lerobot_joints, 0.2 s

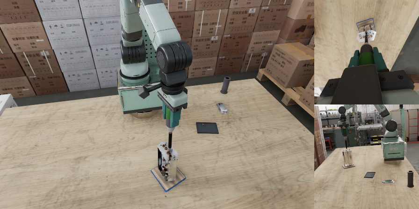R joints -2 22 11 99 -5 59 -94, 463 53 346, 1 0 -100, 95 31 0, 35. Camera 904 -67 800, -75 13 -65, 18 98 -1
{"j1.pos": -1.8, "j2.pos": 22.5, "j3.pos": 11.0, "j4.pos": 99.0, "j5.pos": -5.1, "j6.pos": 58.7, "j7.pos": -93.7, "grip.pos": 38}

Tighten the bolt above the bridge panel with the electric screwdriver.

{"j1.pos": -1.7, "j2.pos": 22.9, "j3.pos": 11.0, "j4.pos": 99.4, "j5.pos": -5.3, "j6.pos": 57.9, "j7.pos": -93.7, "grip.pos": 0}
